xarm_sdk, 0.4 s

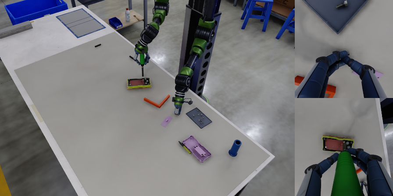R 457 14 944, -1 1 -100, -95 32 2, 21, tips 0 -19 145, 12 18 146, -12 20 147. L 462 408 777, -1 0 -100, 81 59 0, 0, tips 0 2 143, 12 0 145, -12 0 144. Base. Camera 1236 1101 1995, -42 -55 -73, -80 61 0
right.set_servo_cartesian([456.7, 13.7, 944.4, 179.0, 0.4, -108.9])
right.set_gripper_position(142)
right.move_thumb(0.0, -19.1, 145.1)
right.move_index(11.5, 17.7, 146.0)
right.move_middle(-11.5, 20.3, 146.8)
left.set_servo_cartesian([461.9, 407.5, 777.0, -179.9, -0.4, 125.9])
left.set_gripper_position(0)
left.move_thumb(0.0, 2.1, 142.7)
left.move_index(11.5, 0.3, 144.6)
left.move_middle(-11.5, 0.3, 144.4)
base.move(0.0, 0.0, 0.0)

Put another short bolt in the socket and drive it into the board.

right.set_servo_cartesian([456.6, 13.6, 945.4, 179.1, 0.5, -108.9])
right.set_gripper_position(38)
right.move_thumb(0.0, -9.2, 141.8)
right.move_index(11.5, 12.8, 144.2)
right.move_middle(-11.5, 9.3, 143.5)
left.set_servo_cartesian([461.2, 407.2, 783.2, -179.9, -0.4, 125.9])
left.move_thumb(0.0, -20.8, 127.5)
left.move_index(11.5, 19.3, 133.6)
left.move_middle(-11.5, 18.6, 133.7)
base.move(0.0, 0.1, 0.0)
